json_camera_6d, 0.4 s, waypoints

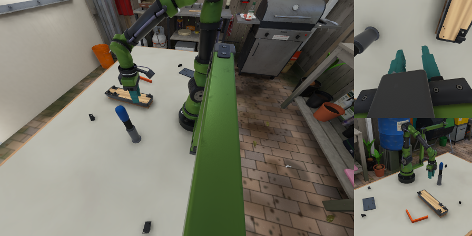R -194 -100 566, -4 63 78, -4 -78 63, 34. Camera 540, 0 -62 -78
{"arm": {"position": [-0.194, -0.100, 0.566], "rotation": [-0.999, 0.006, -0.054, -0.039, -0.778, 0.627], "gripper": 0.034}}

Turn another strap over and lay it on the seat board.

{"arm": {"position": [-0.289, -0.098, 0.594], "rotation": [-0.917, -0.331, 0.221, 0.397, -0.718, 0.571], "gripper": 0.034}}
